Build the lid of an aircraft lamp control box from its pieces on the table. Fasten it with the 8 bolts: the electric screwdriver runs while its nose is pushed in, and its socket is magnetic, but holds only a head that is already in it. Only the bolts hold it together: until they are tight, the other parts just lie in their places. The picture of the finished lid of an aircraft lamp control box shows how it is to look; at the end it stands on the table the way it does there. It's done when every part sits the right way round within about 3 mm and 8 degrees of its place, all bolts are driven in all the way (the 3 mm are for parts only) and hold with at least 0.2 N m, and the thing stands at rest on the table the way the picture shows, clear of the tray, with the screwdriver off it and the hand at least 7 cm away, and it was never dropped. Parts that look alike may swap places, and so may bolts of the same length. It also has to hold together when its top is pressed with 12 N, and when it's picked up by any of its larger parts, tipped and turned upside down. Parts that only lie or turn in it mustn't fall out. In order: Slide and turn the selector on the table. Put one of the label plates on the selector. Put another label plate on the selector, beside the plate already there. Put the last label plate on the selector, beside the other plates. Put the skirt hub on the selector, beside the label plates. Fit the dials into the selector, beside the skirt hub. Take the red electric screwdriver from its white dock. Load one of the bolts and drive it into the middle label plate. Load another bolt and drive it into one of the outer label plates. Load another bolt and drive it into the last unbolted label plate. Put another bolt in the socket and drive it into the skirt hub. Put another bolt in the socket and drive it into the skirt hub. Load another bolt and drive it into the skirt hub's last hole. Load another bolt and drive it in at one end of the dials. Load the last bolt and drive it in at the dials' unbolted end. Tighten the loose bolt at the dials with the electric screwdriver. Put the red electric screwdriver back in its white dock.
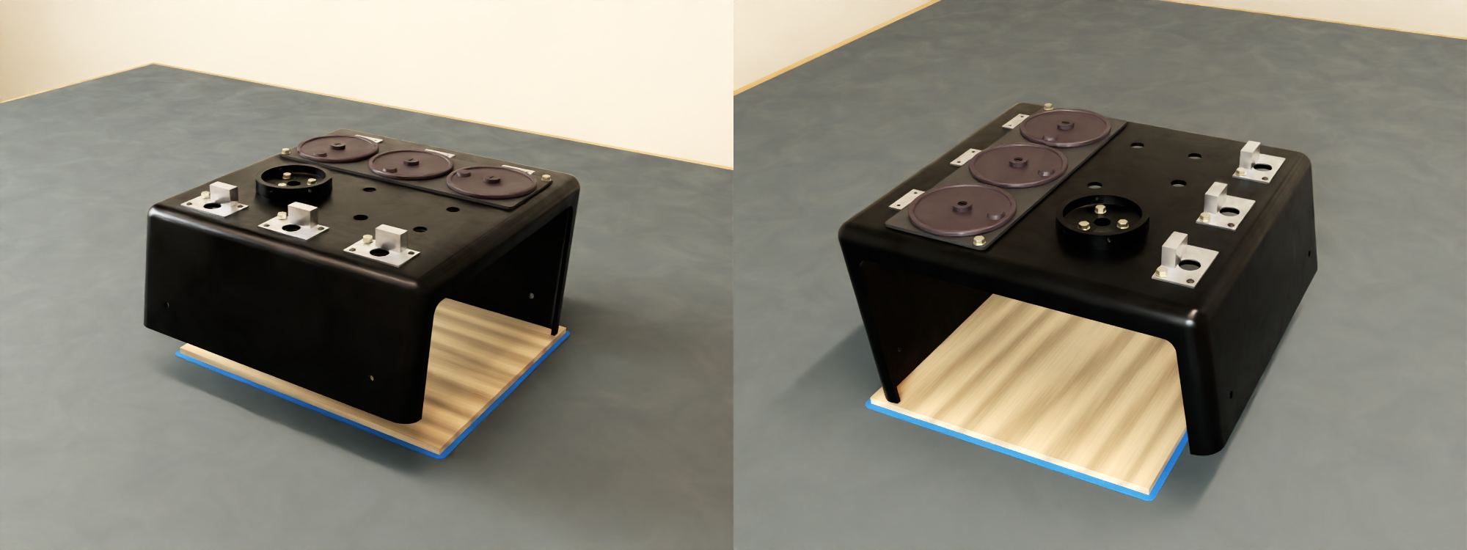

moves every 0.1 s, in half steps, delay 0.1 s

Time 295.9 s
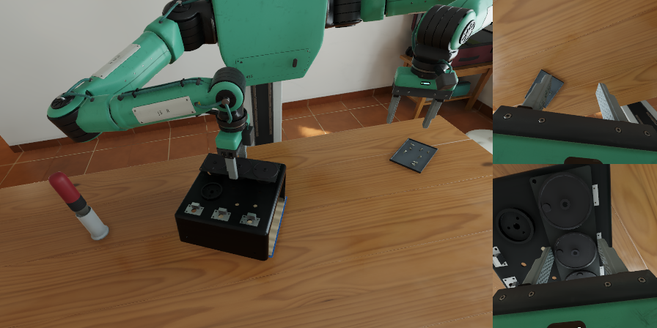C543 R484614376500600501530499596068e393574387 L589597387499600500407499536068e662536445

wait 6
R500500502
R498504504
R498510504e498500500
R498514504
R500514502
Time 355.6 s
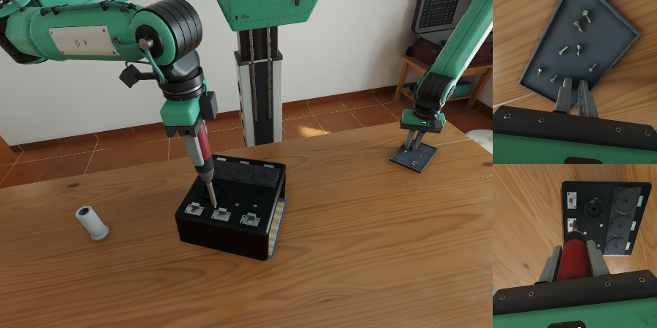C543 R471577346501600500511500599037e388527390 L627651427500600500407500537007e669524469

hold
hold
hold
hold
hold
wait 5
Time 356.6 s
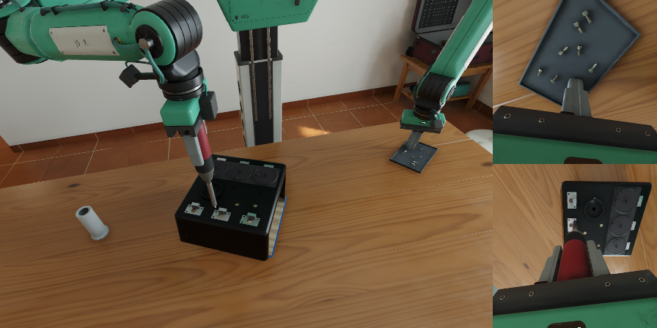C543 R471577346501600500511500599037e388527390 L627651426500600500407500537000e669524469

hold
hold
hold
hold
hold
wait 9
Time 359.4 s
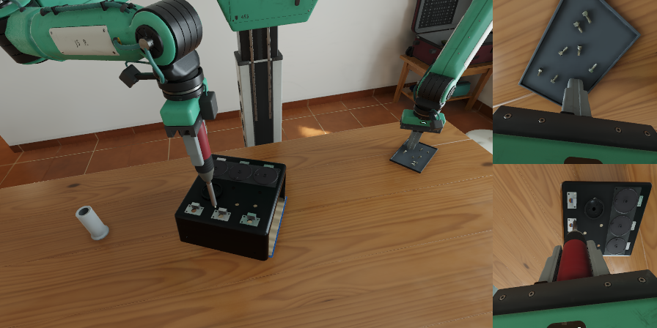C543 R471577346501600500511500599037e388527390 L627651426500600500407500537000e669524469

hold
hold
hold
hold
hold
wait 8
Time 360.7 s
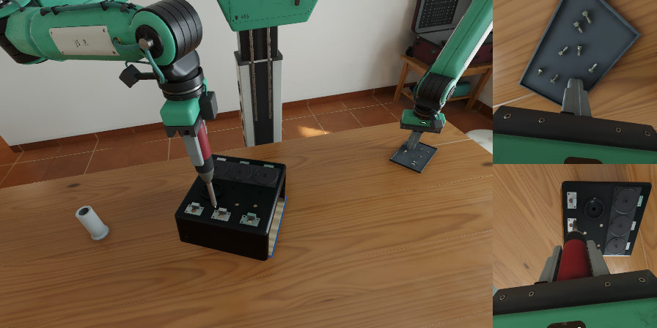C543 R471577346501600500511500599037e388527390 L627651426500600500407500537000e669524469

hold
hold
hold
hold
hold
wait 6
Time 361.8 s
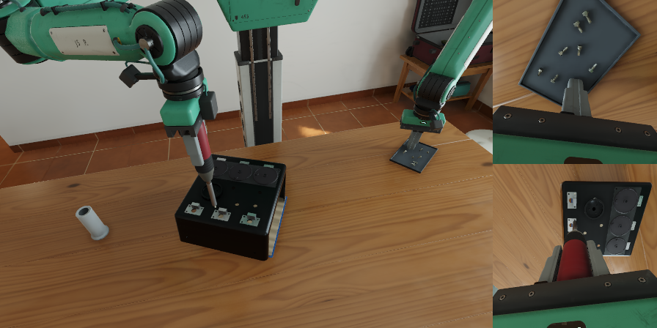C543 R471577346501600500511500599037e388527390 L627651426500600500407500537000e669524469

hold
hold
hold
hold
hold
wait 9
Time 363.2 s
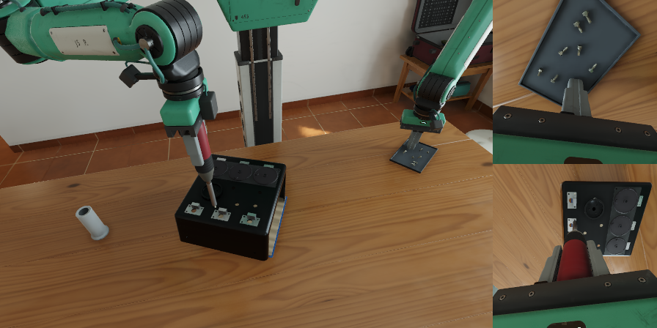C543 R471577346501600500511500599037e388527390 L627651426500600500407500537000e669524469

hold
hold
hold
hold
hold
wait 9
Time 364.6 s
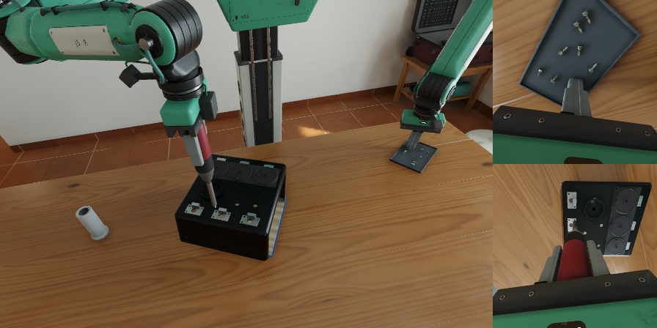C543 R471577346501600500511500599037e388527390 L627651426500600500407500537000e669524469

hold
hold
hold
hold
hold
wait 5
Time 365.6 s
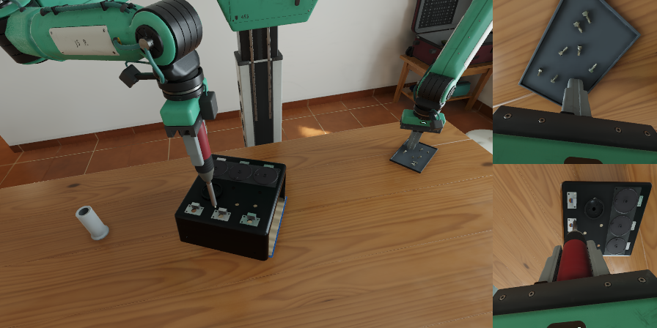C543 R471577346501600500511500599037e388527390 L627651426500600500407500537000e669524469

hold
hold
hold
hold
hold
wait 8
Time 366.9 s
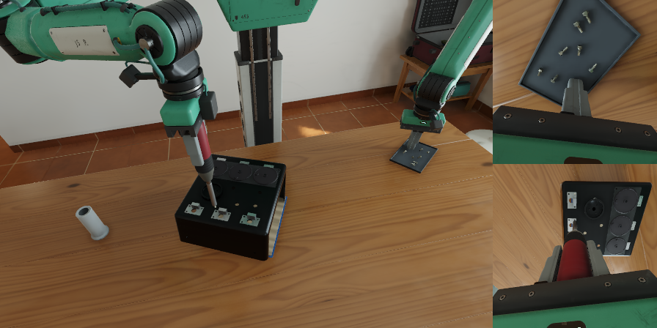C543 R471577346501600500511500599037e388527390 L627651426500600500407500537000e669524469

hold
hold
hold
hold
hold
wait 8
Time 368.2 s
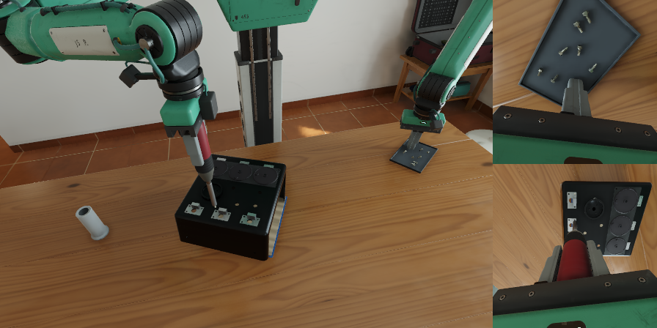C543 R471577346501600500511500599037e388527390 L627651426500600500407500537000e669524469

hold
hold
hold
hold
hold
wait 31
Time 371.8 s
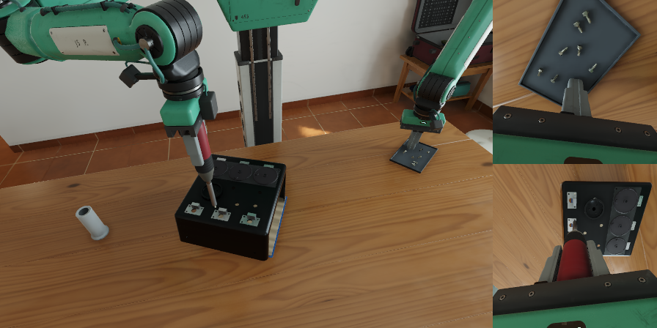C543 R471577346501600500511500599037e388527390 L627651426500600500407500537000e669524469

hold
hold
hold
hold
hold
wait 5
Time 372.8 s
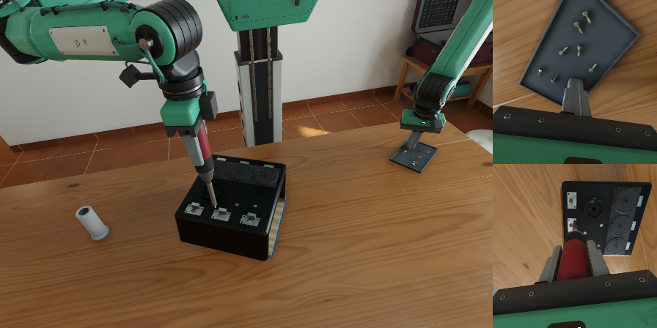C543 R471577346501600500511500599037e388527390 L627651426500600500407500537000e669524469

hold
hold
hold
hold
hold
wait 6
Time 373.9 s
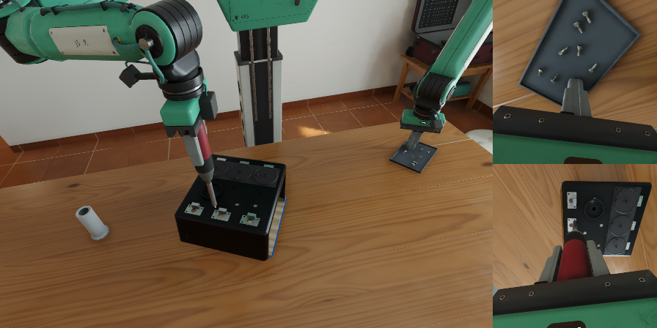C543 R471577346501600500511500599037e388527390 L627651426500600500407500537000e669524469

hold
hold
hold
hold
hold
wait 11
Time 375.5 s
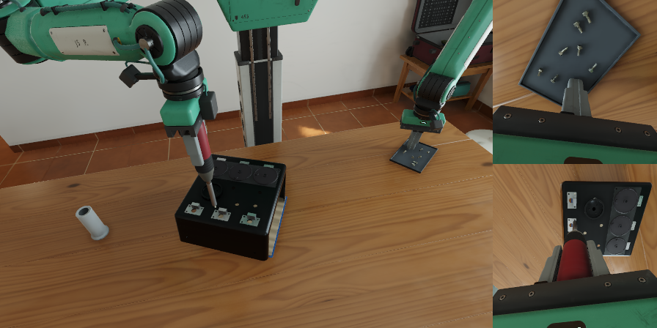C543 R471577346501600500511500599037e388527390 L627651426500600500407500537000e669524469

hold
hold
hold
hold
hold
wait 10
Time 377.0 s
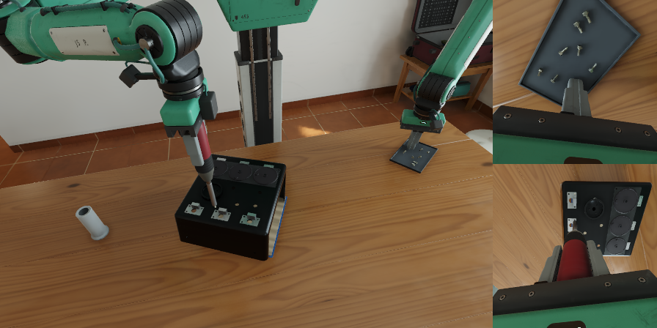C543 R471577346501600500511500599037e388527390 L627651426500600500407500537000e669524469

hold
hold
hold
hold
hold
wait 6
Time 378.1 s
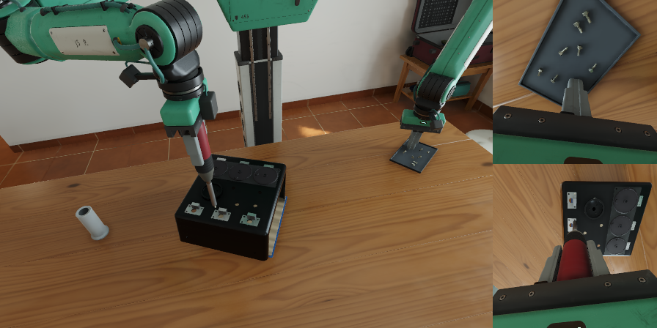C543 R471577346501600500511500599037e388527390 L627651426500600500407500537000e669524469

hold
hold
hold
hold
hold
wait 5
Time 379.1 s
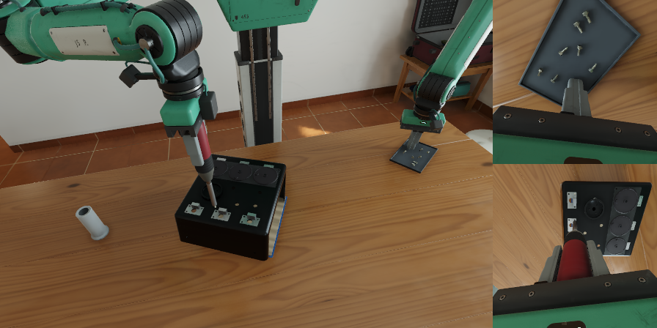C543 R471577346501600500511500599037e388527390 L627651426500600500407500537000e669524469

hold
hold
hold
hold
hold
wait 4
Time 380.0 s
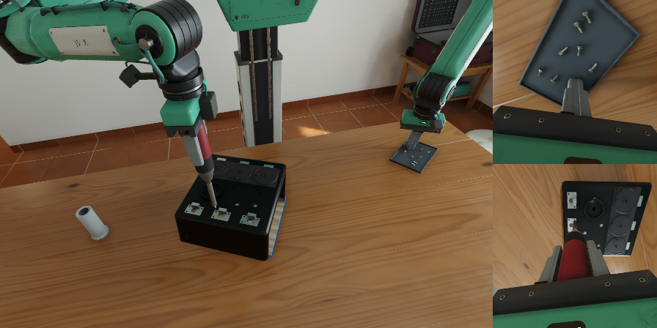C543 R471577346501600500511500599037e388527390 L627651426500600500407500537000e669524469

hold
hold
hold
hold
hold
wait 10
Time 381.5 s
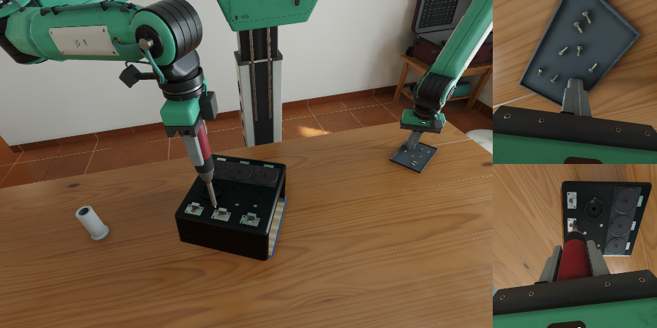C543 R471577346501600500511500599037e388527390 L627651426500600500407500537000e669524469

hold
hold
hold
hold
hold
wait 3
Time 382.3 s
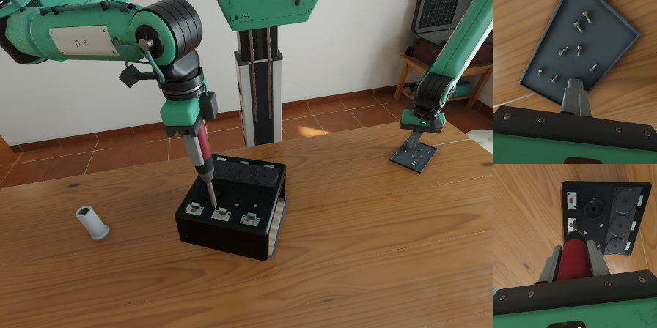C543 R471577346501600500511500599037e388527390 L627651426500600500407500537000e669524469

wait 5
L498498504500500500514
L498494504500500500511
L498486502
L498476500500498500500
L496468490500488500500
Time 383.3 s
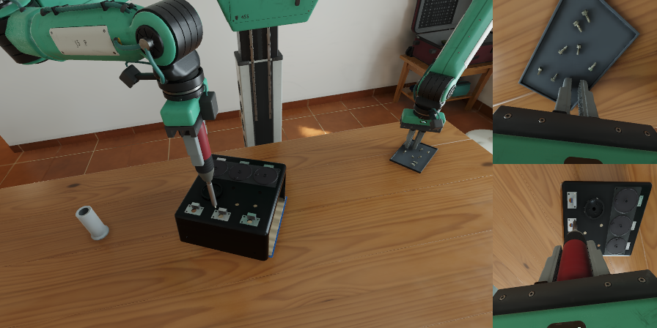C543 R471577345501600500511500599037e388527390 L626650427500600500407500537011e669524469

L490466474500472500500
L484472464500462500500
L482480462500460500500
L486486470500466500500
L492492480500476500500
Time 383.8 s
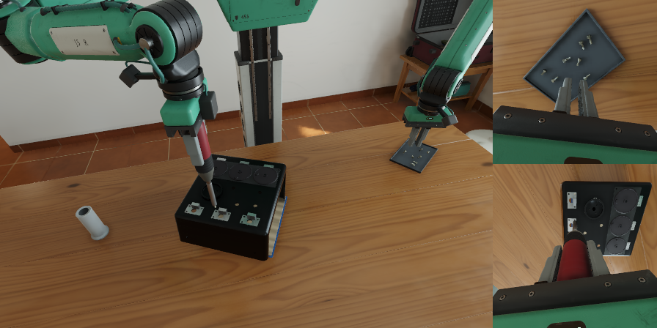C543 R471577345501600500511500599037e388527390 L624643420500600500401500513011e669523469

L494496490500488500500
hold
hold
L500498502
hold
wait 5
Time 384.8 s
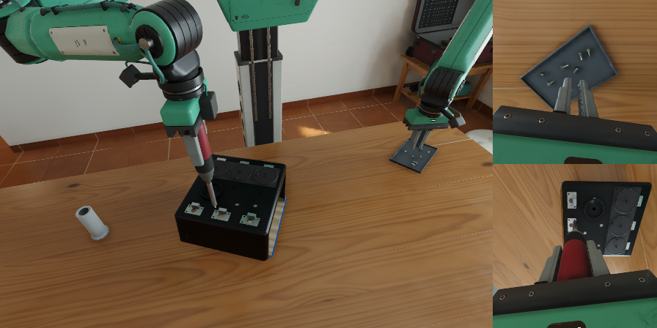C543 R471577345501600500511500599037e388527390 L623642417500600500400500502011e669523467

hold
hold
hold
hold
hold
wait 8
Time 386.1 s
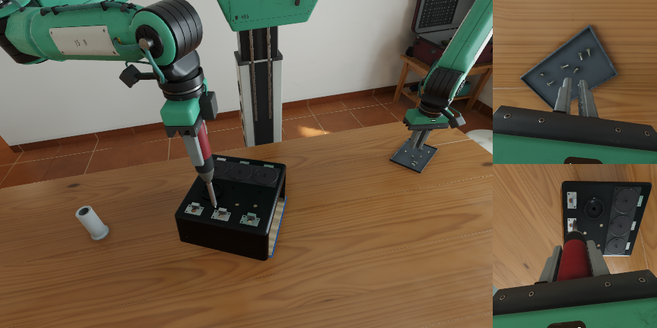C543 R471577345501600500511500599037e388527390 L623642417500600500400500502011e669523467

hold
hold
hold
hold
hold
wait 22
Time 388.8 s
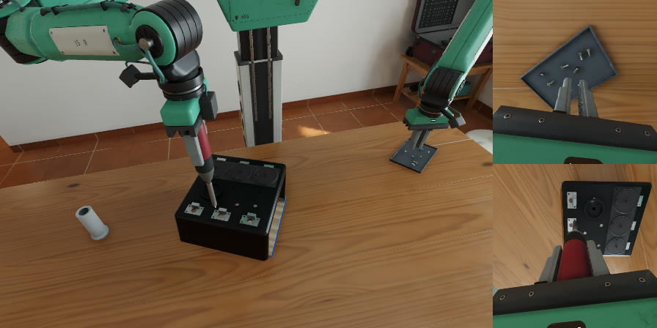C543 R471577345501600500511500599037e388527390 L623642417500600500400500502011e669523467

hold
hold
hold
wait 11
L498500502500498500505
L498504502
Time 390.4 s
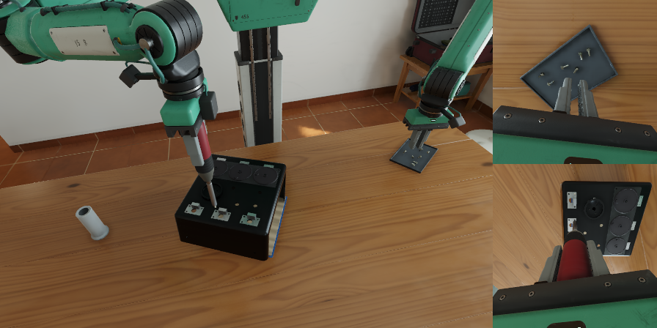C543 R471577345501600500511500599037e388527390 L623642417500600500400500502011e669523467

L500512502
L500522502498500498497
L500528502e492512480
L500526502498498500500
L500522502
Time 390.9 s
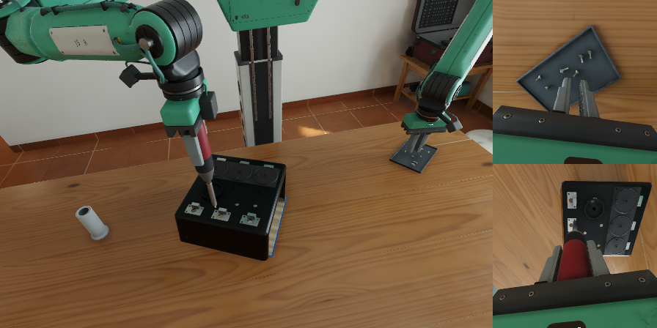C543 R471577346501600500511500599037e388527390 L623647417500600500400500501013e668526465

L498516502
L498510500
hold
L498502502
hold
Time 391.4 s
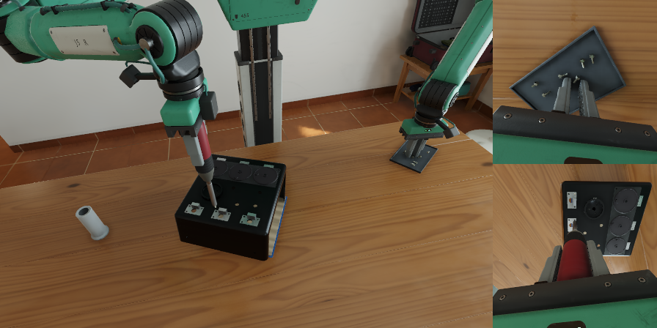C543 R471577345501600500511500599037e388527390 L623651417500600499400500500013e667528463

hold
hold
L500500502500500500487
hold
hold
hold
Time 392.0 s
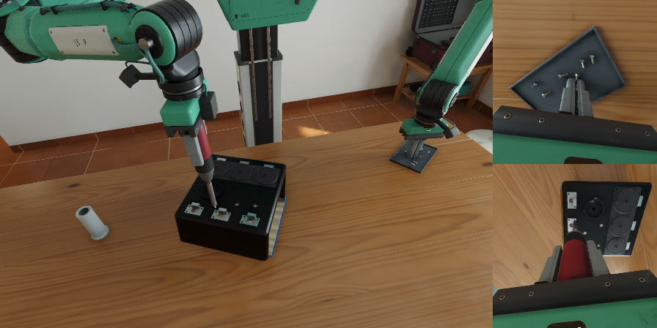C543 R471577345501600500511500599037e388527390 L623651417500600499400500500002e667528463

hold
hold
hold
hold
hold
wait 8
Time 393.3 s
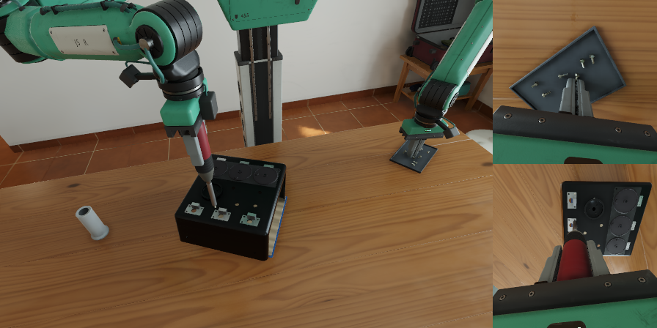C543 R471577345501600500511500599037e388527390 L623651417500600499400500500002e667528463

hold
hold
hold
hold
hold
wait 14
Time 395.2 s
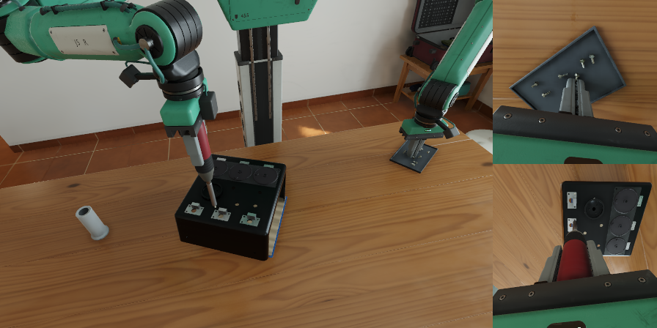C543 R471577345501600500511500599037e388527390 L623651417500600499400500500002e667528463

hold
hold
hold
hold
hold
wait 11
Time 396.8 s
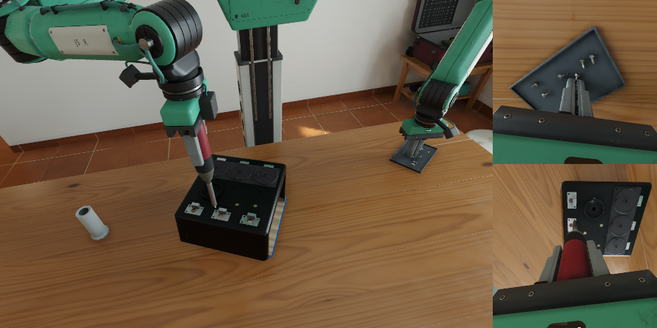C543 R471577345501600500511500599037e388527390 L623651417500600499400500500002e667528463

hold
hold
hold
hold
hold
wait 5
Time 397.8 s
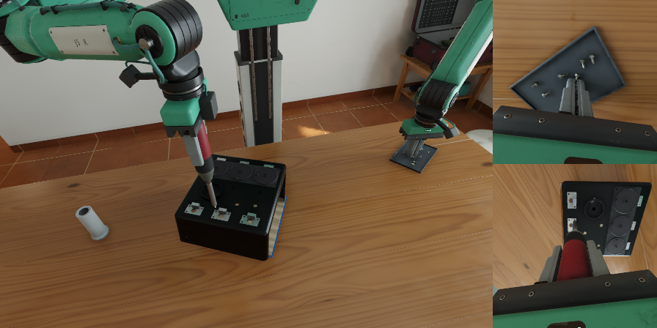C543 R471577345501600500511500599037e388527390 L623651417500600499400500500002e667528463

hold
hold
hold
hold
hold
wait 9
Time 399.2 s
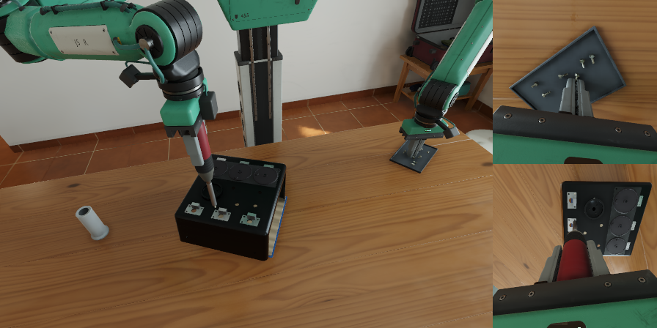C543 R471577345501600500511500599037e388527390 L623651417500600499400500500002e667528463

hold
hold
hold
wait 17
R498500502
R498504502
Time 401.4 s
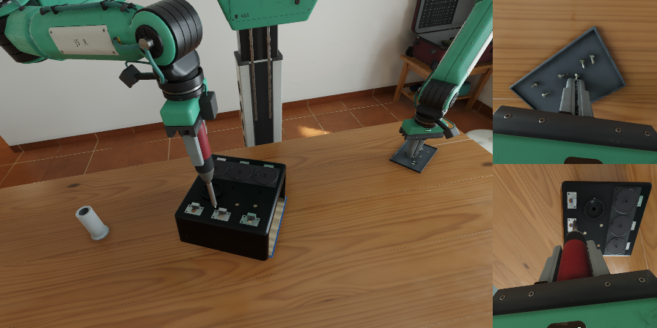C543 R471577345501600500511500599037e388527390 L623651417500600499400500500002e667528463

R500508502
R500506502
R500506502
R500504502
R500504502
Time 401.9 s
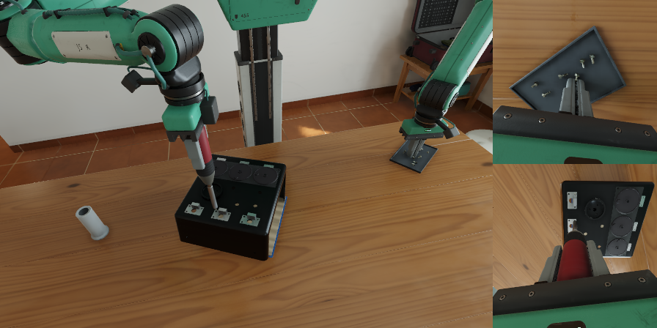C543 R471579345501600500511500599037e388528390 L623651417500600499400500500002e667528463

R500502502
R498504502
R498504502
R498504502
hold
